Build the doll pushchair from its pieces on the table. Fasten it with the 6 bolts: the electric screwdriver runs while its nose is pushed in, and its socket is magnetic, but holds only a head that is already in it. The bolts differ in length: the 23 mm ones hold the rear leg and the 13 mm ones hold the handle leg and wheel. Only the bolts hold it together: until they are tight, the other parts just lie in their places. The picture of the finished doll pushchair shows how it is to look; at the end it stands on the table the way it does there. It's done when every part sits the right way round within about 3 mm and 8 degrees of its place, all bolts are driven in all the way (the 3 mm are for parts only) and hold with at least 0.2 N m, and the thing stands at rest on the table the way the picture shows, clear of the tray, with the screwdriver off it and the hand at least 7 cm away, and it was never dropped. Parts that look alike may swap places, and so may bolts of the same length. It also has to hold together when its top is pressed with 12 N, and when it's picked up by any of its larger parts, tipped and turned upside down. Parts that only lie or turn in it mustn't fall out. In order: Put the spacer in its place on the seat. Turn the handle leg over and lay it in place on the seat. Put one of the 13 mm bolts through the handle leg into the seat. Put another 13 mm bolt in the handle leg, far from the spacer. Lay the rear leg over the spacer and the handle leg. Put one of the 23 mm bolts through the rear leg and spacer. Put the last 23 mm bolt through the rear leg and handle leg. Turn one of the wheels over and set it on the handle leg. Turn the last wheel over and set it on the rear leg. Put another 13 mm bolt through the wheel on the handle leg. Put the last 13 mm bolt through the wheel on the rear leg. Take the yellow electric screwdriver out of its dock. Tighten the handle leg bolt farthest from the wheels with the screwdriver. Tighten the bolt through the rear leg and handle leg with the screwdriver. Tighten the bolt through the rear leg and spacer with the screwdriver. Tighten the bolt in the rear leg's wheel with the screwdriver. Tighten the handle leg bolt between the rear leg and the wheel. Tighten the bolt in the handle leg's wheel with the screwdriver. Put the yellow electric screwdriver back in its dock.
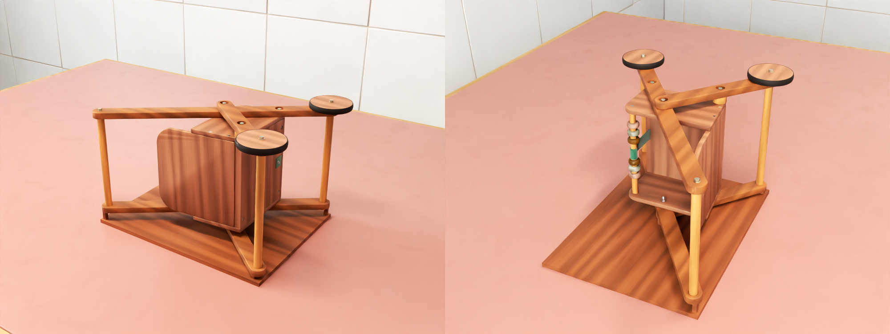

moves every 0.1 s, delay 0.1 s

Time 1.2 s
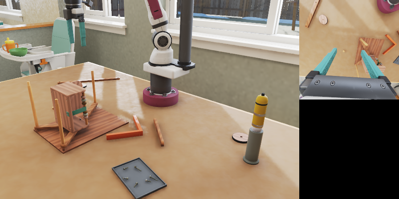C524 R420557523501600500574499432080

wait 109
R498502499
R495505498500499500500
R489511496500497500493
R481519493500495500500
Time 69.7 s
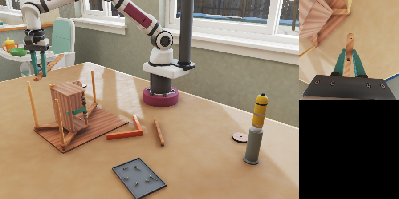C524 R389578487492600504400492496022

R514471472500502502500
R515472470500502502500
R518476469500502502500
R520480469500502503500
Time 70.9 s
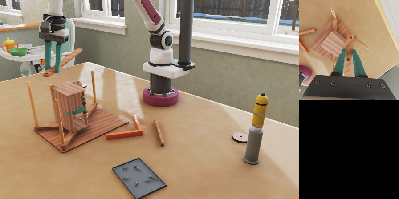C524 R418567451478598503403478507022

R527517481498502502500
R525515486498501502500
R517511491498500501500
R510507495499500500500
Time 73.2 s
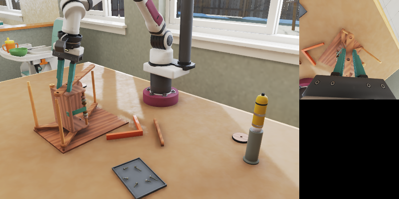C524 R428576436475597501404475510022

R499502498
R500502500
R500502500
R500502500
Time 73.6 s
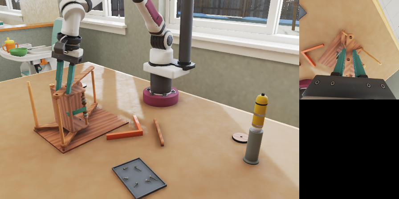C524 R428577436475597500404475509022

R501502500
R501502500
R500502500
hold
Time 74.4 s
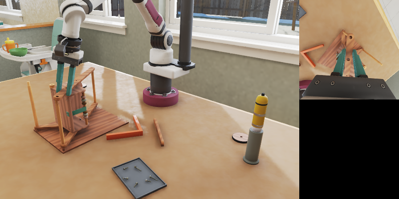C524 R428579436475597501404475510022

R499500501
hold
R499500501
R499500500
R499501500
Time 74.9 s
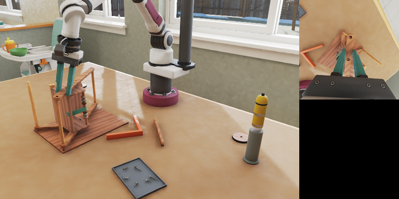C524 R427579436475597500404475509022

hold
R499501500500501499500
R499501499500501497500
R500501499500500495500
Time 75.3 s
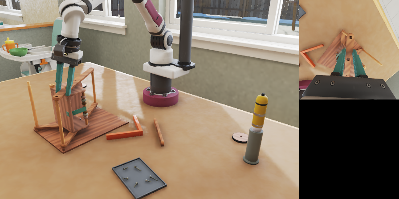C524 R427579436476597500403477510022

R499501500499500493500
R499501500499500490500
R500500500499500489500
R500500500498501490500
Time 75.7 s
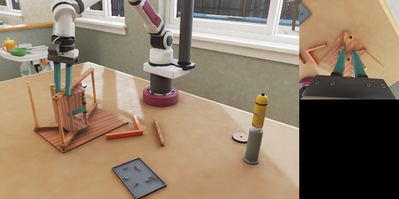C524 R427579436489599499401489509022

R500501501499501492500
R500502501
R500502501500500499500
R500502500
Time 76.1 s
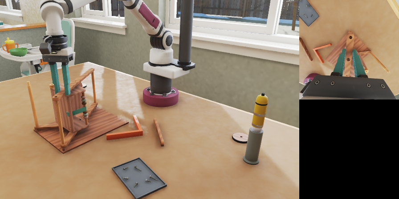C524 R427579436498600498401499510022

R500502500
R501502500
hold
hold
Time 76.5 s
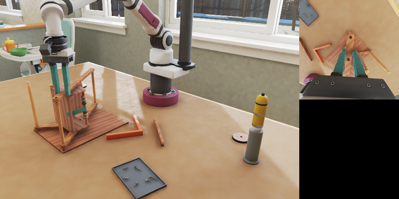C524 R427580435498600498401499510022

hold
hold
hold
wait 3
R500500500
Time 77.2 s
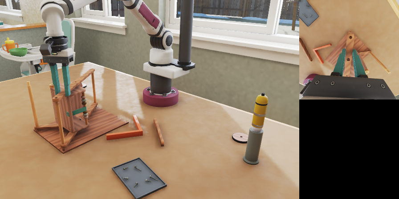C524 R428580435499600498401499510022

hold
R500501500
R499502500
R500502500
R500503501
hold
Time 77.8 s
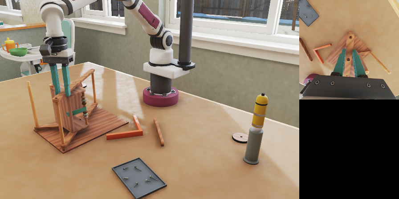C524 R427580435499600498401499510022

R500504500
hold
R501503500500501500500
R501502500
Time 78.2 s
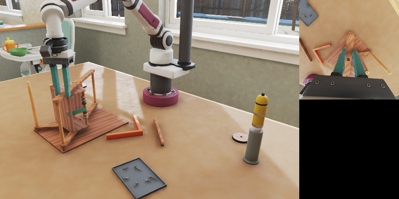C524 R427581435498600498401499511022

R501502500
R501502500
R501502500
R501502500501500499500
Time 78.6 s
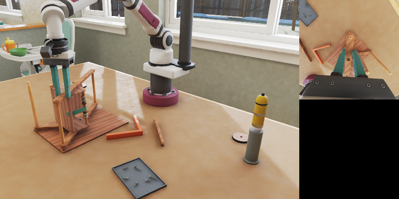C524 R427582435498600498401498511022

R501503500
hold
hold
hold
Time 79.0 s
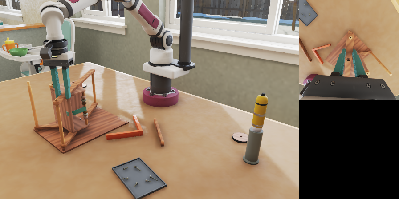C524 R428582435499600499401499511022

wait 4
R501501500500500500515
R501501500500500500514
hold
hold
hold
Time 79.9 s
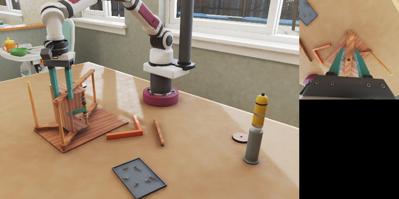C524 R428582436499600499401499511036

R500498500
R499496500
R499490500
R500484500
R500481500
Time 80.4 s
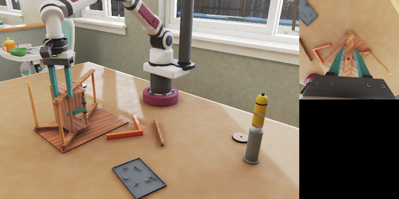C524 R428579436499600499401499511036

R500481500
R500484500
R500489500
R500494500
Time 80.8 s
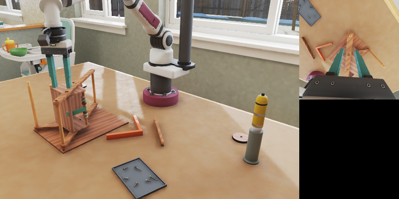C524 R428572435499600499401499511036

R500497500
R500499500
hold
hold
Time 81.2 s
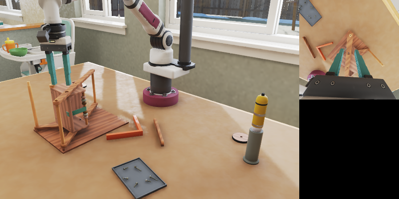C524 R428571436499600499401499511036

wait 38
R501500499500499500500
R503499495500496500500
R507499489500493500497
R514500481500488500507
R520504474500483500504
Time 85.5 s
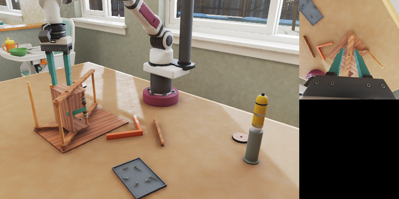C524 R431571431499600499400499500032

R526510470500478500500
R530516469499476499504
R533520469499476499500
R534522470499476500497
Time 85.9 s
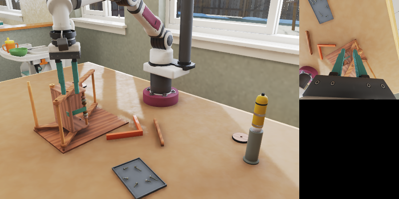C524 R442576420499600500404499471027

R535523471499477500500
R535523472499477500497
R535525474499477500500
R536527476500478499497
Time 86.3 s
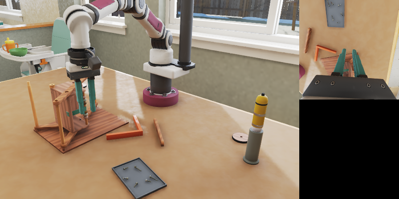C524 R459587407499600499422499437021

R537529478500479499500
R536530479499479499497
R532527483499481500500
R527522487499485500500
